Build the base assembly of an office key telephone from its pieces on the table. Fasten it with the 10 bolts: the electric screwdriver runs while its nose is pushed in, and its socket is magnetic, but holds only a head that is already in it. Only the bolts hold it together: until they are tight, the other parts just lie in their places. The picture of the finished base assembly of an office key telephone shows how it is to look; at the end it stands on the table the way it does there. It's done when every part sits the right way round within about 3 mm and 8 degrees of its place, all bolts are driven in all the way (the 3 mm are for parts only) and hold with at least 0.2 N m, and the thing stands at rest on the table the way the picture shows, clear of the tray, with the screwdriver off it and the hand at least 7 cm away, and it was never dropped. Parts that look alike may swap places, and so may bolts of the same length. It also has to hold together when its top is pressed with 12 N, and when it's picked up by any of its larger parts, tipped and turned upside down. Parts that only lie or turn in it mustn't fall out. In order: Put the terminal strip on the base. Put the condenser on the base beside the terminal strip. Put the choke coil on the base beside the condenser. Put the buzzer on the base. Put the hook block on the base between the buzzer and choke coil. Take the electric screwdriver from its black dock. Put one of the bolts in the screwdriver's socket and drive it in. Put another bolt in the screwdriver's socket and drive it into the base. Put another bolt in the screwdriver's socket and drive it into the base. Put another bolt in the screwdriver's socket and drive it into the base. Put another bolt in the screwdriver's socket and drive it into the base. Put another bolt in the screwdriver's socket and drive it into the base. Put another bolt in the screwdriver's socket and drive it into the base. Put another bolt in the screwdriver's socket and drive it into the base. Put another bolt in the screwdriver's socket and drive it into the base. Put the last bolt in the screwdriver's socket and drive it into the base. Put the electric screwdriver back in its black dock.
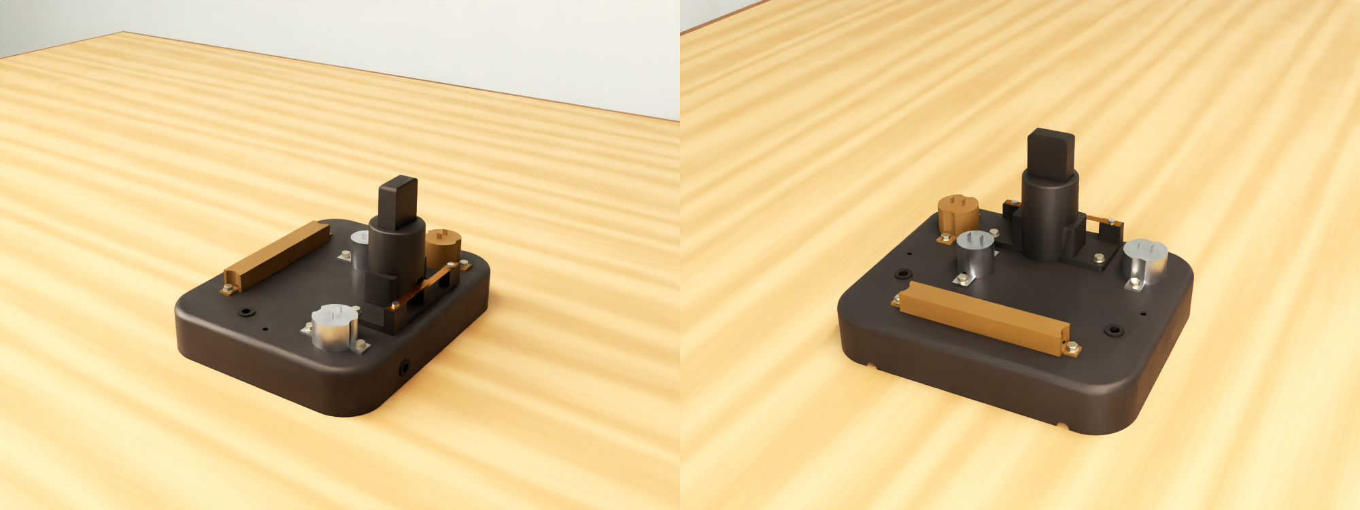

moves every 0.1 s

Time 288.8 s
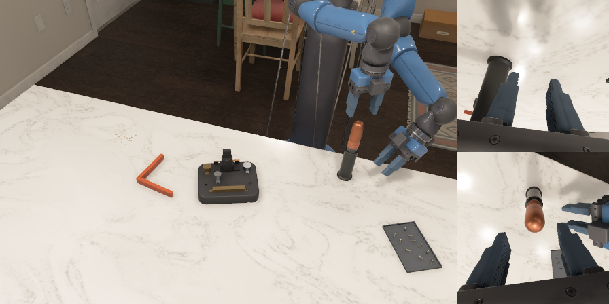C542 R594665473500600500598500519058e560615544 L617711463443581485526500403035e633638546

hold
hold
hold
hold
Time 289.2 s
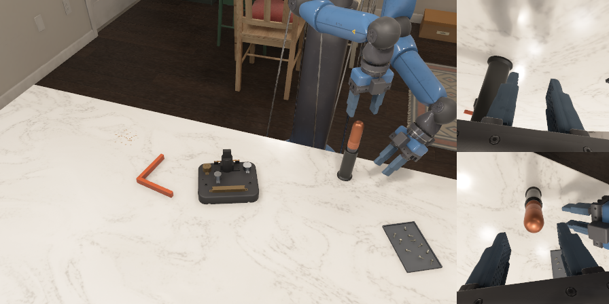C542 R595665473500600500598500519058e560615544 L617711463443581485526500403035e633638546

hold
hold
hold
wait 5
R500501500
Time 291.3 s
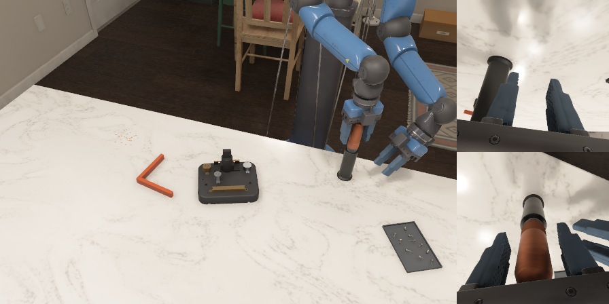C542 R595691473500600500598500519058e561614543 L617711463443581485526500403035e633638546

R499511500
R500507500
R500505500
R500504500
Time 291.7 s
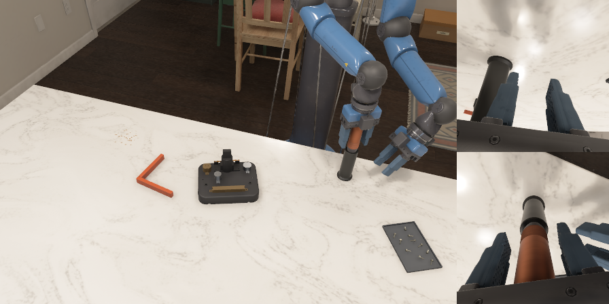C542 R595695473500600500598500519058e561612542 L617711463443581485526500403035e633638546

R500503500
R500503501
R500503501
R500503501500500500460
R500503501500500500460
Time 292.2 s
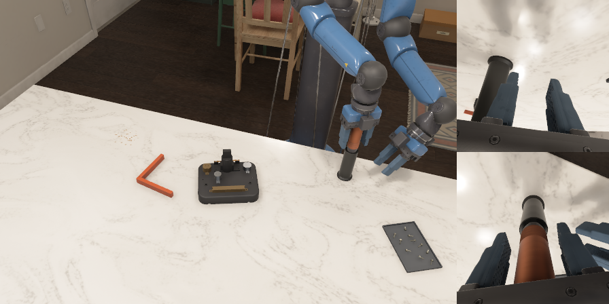C542 R595695473500600499598500519058e561612542 L617711463443581485526500403035e633638546

R499503501501500500460
hold
R499503501500500501460
R500503501500500501466
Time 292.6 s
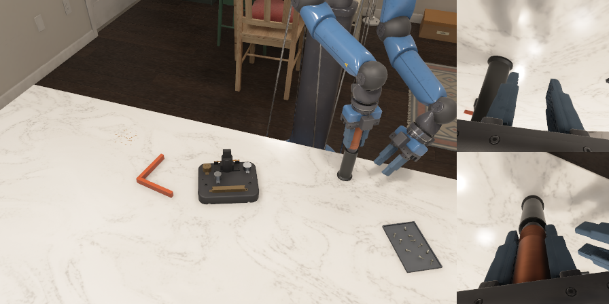C542 R595695473500600500598500519032e561612541 L617711463443581485526500403035e633638546

R499503501
hold
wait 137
R499501501
R500499501
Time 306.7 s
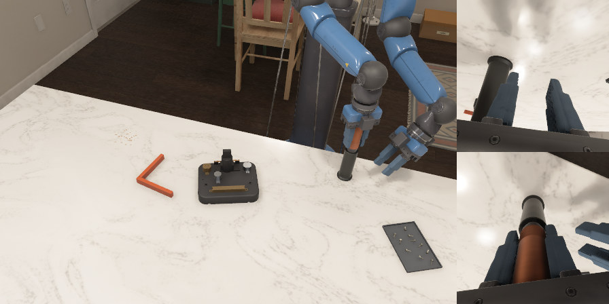C542 R595695473500600499598500519032e561612541 L617711463443581485526500403035e633638546

R500492501
R500482501
R501473501
R500467502
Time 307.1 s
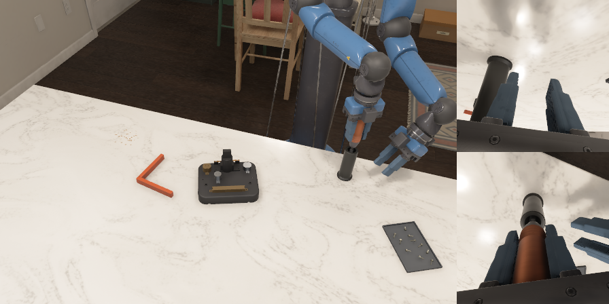C542 R595686473500600500598501519032e560614544 L617711463443581485526500403035e633638546

R501465501
R502465500
R502466500
R500466499
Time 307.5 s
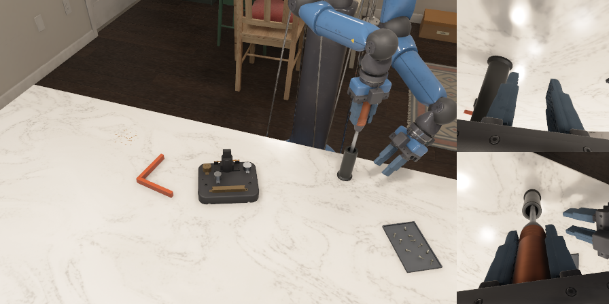C542 R596671474500600499598501519032e560616545 L617711463443581485526500403035e633638546

R499467499
R498469499
R499475500
R500483500
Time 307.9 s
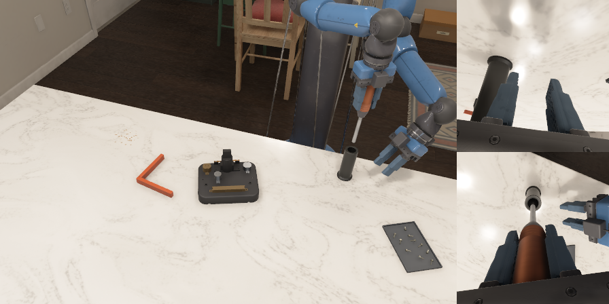C542 R595660473500600499598501519032e560615544 L617711463443581485526500403035e633638546

R500491500
R500496500
hold
hold
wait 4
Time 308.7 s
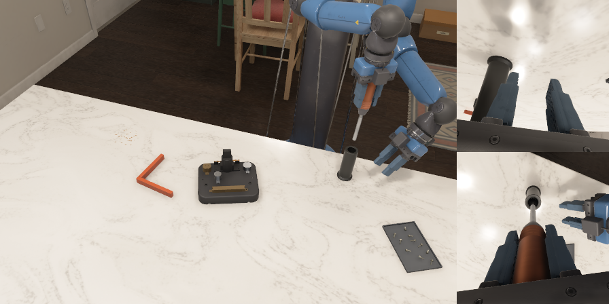C542 R595658473499600500598501519032e560614544 L617711463443581485526500403035e633638546

B503504493
B510511479
B518518464
B525524451
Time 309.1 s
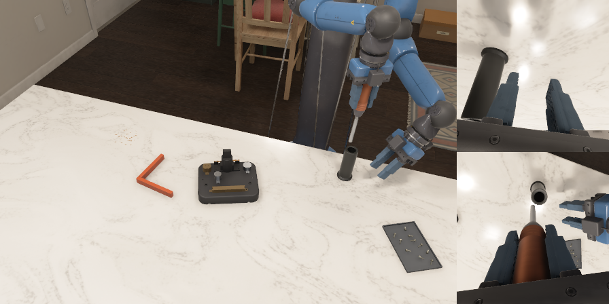C542 R590658469499600499599501513032e560614540 L611710457442581488520500402035e632638538

B531528441
B534531435
B535532432
B533531433
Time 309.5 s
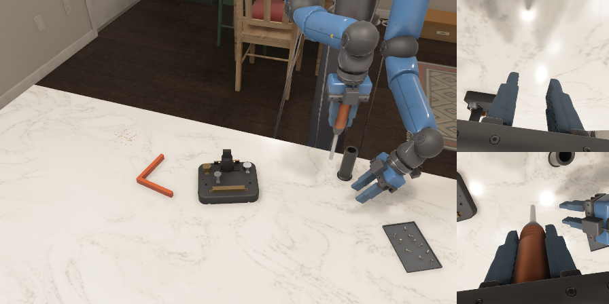C542 R571659451499600500600501494032e555614528 L590711435441581500501501400035e625638512

B530528440
B525523450
B518517463
B510511478
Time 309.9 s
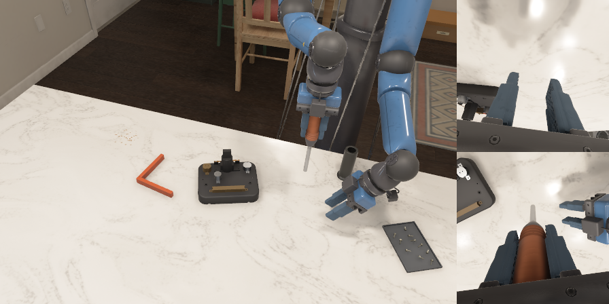C542 R553659441500600500598500478032e549614520 L569711423442581509486501401035e617638493

hold
hold
hold
hold
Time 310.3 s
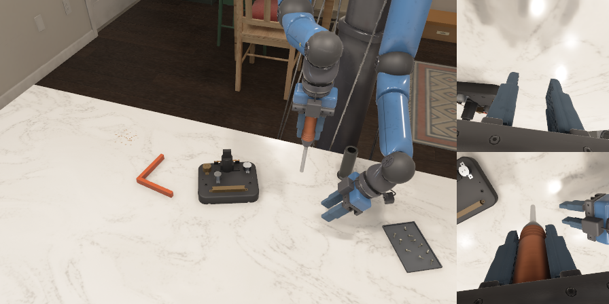C542 R552658441499600500597501477032e549614519 L568711423442581510484500401035e616638491

hold
hold
hold
hold
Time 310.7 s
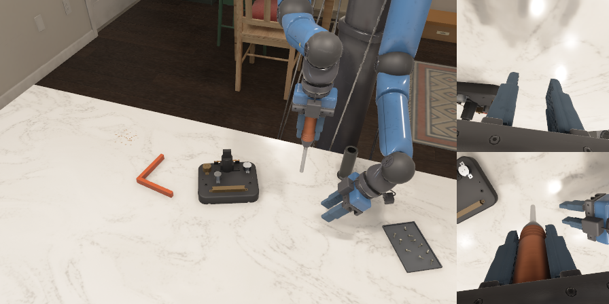C542 R552659440499600500597501477032e549614519 L568711422442581510484501401035e616638491

hold
hold
hold
hold
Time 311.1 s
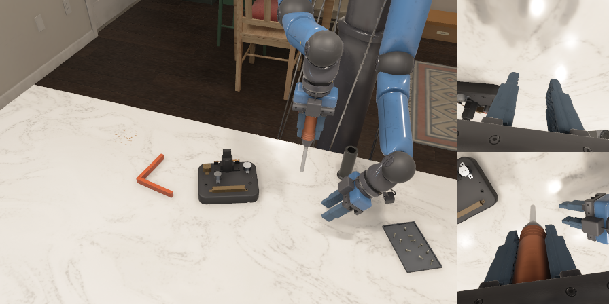C542 R552658441499600500597501477032e549614519 L568711423442581509484500401035e616638491

hold
hold
hold
hold
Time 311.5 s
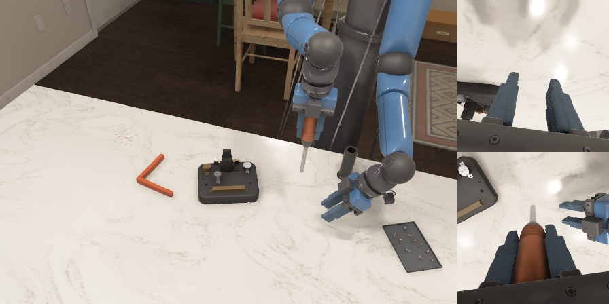C542 R552658440499600500597501477032e549614519 L568711422442581510484500401035e616638491

hold
hold
hold
hold
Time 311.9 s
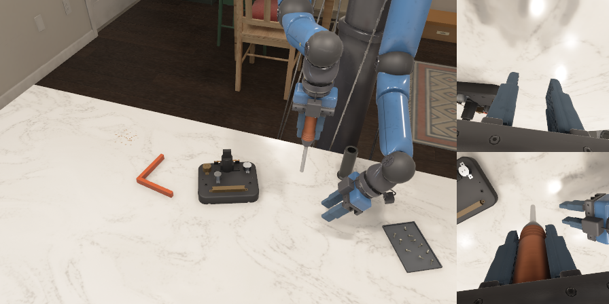C542 R552658441499600500597501477032e549614519 L568711422442581510484500401035e616638491

hold
hold
hold
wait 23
R499499501499499500500 L502499500
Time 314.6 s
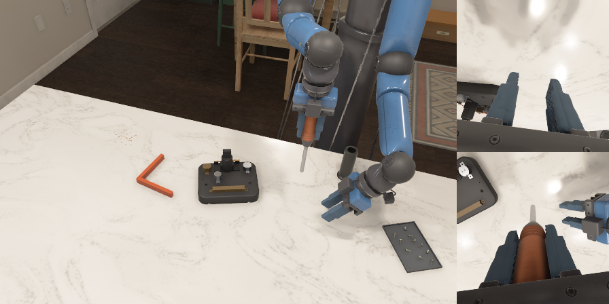C542 R552658441499600500597501477032e549614519 L568711422442581510484500401035e616638491

R494501503497495500500 L508499499500499498500
R486503505493490499500 L515499498501498496500
R477505508488483500500 L526498496501497493500
R469507512483477501500 L536496493501496490540
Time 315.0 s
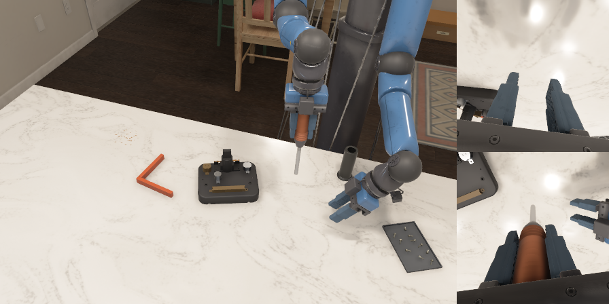C542 R546660442500599489600499493032e546620527 L575710421447584509487502401035e616639492

R462509515479473503500 L543494492501494487540
R458510517477471505500 L547492489501493486540
R457510518477471508500 L548493488501494486540
R459510516478473510500 L548494487501494486540
